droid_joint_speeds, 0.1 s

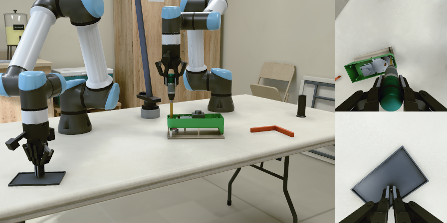R joints -42 24 112 135 90 -155, 554 -686 33, 0 0 -100, -92 -39 0, 5. L joints 46 14 90 103 90 1, 362 -92 240, 0 1 -100, -71 -71 0, 33. Camera 1699 -909 452, -84 50 -21, 51 86 0

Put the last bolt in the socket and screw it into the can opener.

[0.00, 0.01, -0.03, -0.01, 0.00, 0.00, 0.98, 0.00, 0.00, 0.00, 0.00, 0.00, 0.00, 0.73]
